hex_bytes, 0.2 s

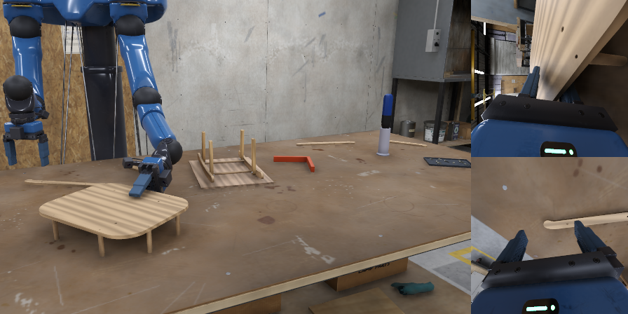R -636 338 1188, 0 100 0, 100 0 -9, 94. L -237 359 915, -21 31 -93, 6 95 30, 39. Base. Camera 406, 0 26 96, 100 0 0

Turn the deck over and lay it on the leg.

800800800800800800000800800800800800800FFF800800800
